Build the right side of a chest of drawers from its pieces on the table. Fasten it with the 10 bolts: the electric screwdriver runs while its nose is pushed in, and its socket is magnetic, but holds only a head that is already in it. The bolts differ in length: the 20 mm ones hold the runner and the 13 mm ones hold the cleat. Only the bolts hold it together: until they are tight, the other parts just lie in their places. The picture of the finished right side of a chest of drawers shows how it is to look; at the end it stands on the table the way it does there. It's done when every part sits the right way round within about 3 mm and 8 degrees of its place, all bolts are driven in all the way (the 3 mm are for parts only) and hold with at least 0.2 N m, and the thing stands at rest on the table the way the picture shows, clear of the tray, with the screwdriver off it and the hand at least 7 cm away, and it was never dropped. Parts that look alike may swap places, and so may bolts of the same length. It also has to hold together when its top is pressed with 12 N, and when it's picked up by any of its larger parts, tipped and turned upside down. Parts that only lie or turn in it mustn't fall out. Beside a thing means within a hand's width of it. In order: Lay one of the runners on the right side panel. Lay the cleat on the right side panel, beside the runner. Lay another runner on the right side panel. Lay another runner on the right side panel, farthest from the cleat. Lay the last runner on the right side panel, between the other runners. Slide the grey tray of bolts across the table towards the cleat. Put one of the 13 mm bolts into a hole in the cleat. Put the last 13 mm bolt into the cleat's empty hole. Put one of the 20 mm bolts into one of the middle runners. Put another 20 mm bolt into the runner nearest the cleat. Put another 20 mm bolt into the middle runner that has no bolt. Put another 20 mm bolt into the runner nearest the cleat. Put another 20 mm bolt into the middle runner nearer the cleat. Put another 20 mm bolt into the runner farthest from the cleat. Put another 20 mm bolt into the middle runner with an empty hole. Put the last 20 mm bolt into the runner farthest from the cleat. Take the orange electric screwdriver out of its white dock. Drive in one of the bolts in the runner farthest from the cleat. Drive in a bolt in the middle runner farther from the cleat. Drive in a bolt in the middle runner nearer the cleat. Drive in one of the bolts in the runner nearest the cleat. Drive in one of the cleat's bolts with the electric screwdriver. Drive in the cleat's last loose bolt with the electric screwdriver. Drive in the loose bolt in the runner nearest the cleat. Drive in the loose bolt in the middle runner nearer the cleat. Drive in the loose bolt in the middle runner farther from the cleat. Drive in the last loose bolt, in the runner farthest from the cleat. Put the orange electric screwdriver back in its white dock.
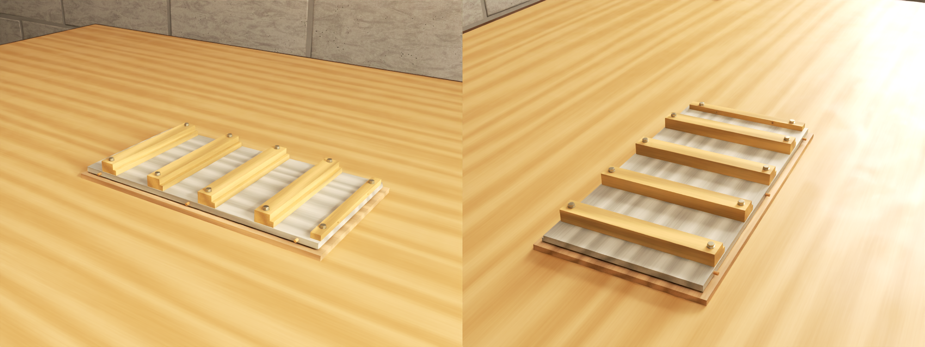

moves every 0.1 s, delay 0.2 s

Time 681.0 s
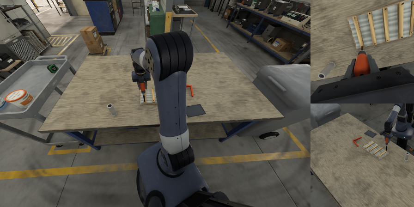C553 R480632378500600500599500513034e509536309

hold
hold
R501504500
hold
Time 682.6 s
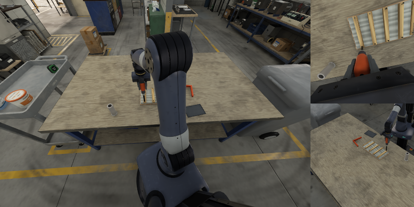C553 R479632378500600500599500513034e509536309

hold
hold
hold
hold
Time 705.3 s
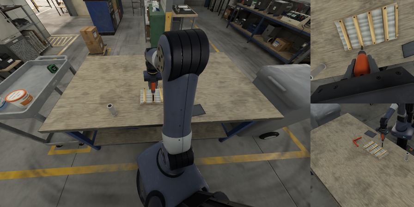C553 R497631378500600500599500513034e516534305

hold
hold
hold
hold
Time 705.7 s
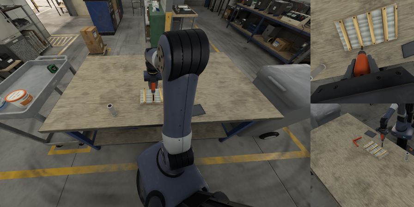C553 R495628379500600500599499511034e512532305

hold
hold
hold
R500504498
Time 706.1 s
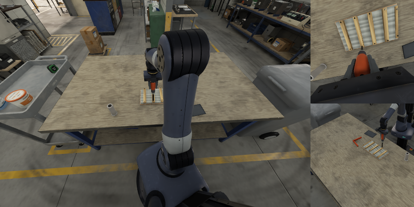C553 R498631379500600501599500513034e516534305

R501504497
hold
hold
R501504497
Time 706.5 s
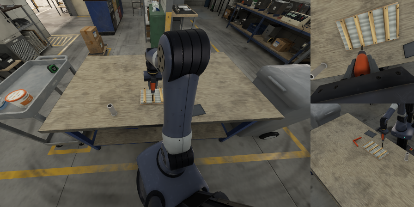C553 R497631378499600501599501513034e516534304

hold
hold
hold
R502503498
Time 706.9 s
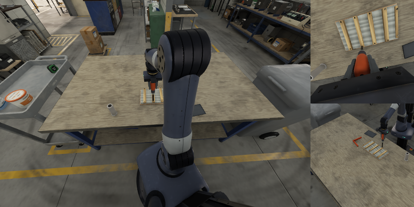C553 R497631378500600502599500513034e516534304

R501504498
hold
hold
R500504497
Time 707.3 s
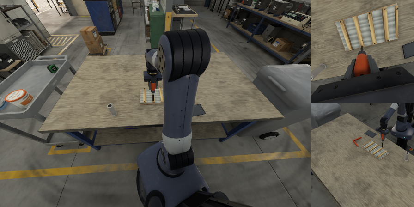C553 R497631378500600502599500513034e516534304

hold
hold
R501504496
hold
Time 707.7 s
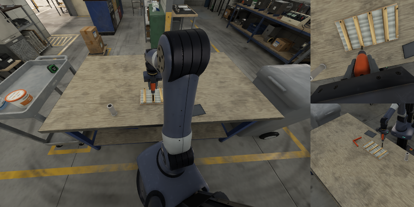C553 R497631378500600502599500513034e516534304

hold
R501504497
hold
hold
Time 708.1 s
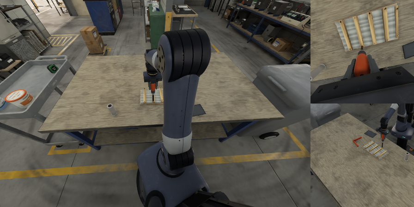C553 R497631378500600503599500513034e516534304

hold
hold
hold
hold
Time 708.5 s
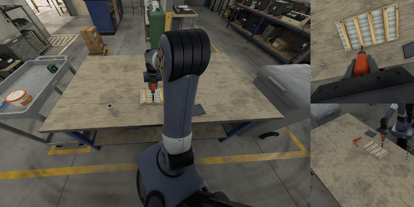C553 R497632378500600502599500513034e516534304

hold
hold
hold
R501504497
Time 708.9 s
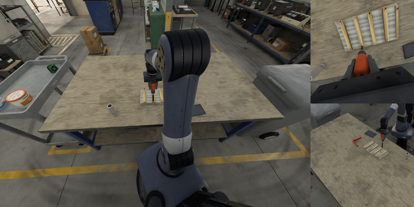C553 R497632378500600502599500513034e516534304

hold
hold
R501504497
hold
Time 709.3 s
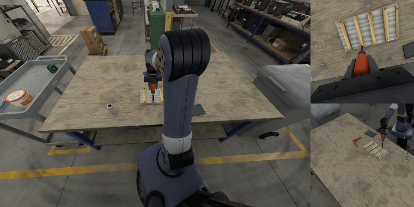C553 R497632378500600502599500513034e516534304

hold
hold
R501504497
hold
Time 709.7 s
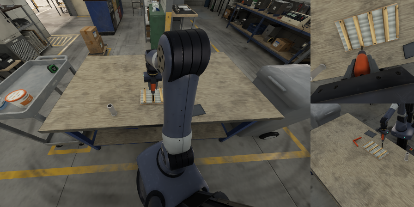C553 R497632378500600502599500513034e516534304

hold
R500504497
hold
R501504497
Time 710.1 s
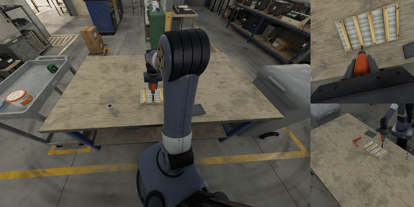C553 R497632378500600502599500513034e516534304

R501504497
hold
hold
R501504497
